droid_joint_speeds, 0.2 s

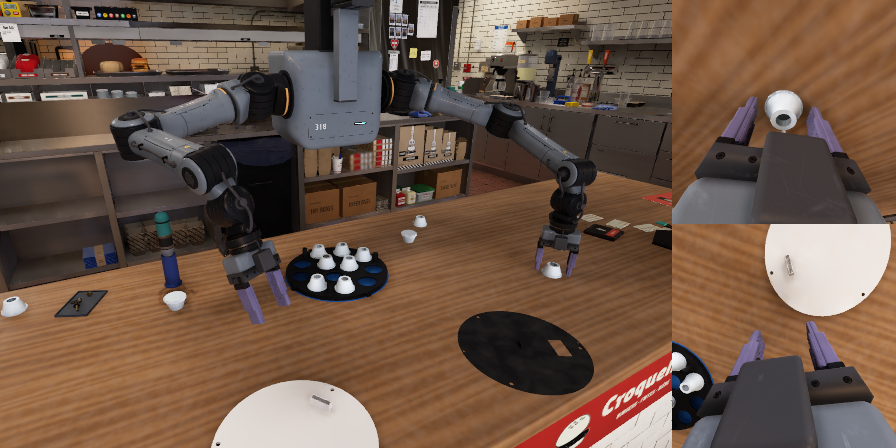R joints 56 71 -63 99 -63 -9 83, 528 -398 150, 36 18 -92, 46 -89 0, 62. L joints 70 48 -92 57 -69 -2 47, 538 461 21, 0 0 -100, -79 -62 0, 72. Torso joints 415. Base. Camera 1168 -594 597, -82 43 -38, 47 88 0

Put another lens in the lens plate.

[0.00, 0.00, 0.00, 0.00, 0.00, 0.00, 0.00, 0.35, -0.03, -0.03, -0.01, -0.06, 0.03, 0.01, -0.02, 0.24, 0.000, 0.000, 0.000, 0.00]
